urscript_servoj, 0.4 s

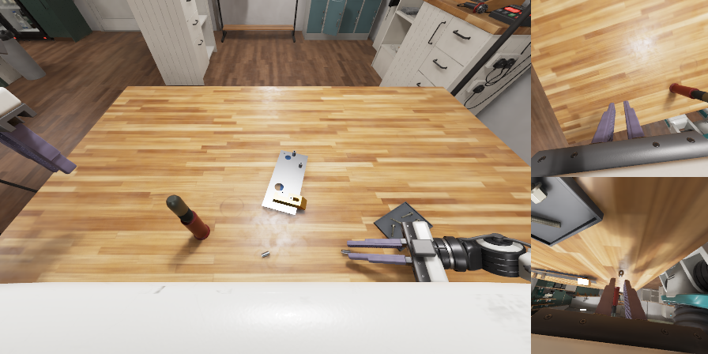R joints 83 94 -135 115 -20 41 -129, 252 -232 35, 14 87 -48, -99 16 0, 20. L joints 70 80 -51 106 93 -110 17, 380 442 232, 0 0 -100, -14 -99 0, 20. Torso joints 332. Base. Head 0 55. Camera 142 0 530, 57 0 -82, 0 -100 0
servoj([1.4435, 1.6438, -2.3644, 2.0135, -0.3518, 0.7127, -2.2482]) # right
rq_move(216) # right
servoj([1.2300, 1.3992, -0.8818, 1.8518, 1.6169, -1.9276, 0.2986]) # left
rq_move(215) # left
set_torso([0.332])
set_base([0.000, 0.000, 0.0000])
set_head([-0.0002, 0.9602])

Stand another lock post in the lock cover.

servoj([1.4188, 1.5704, -2.4061, 1.9584, -0.2340, 0.7057, -2.3756]) # right
set_base([0.000, 0.000, 0.0001])
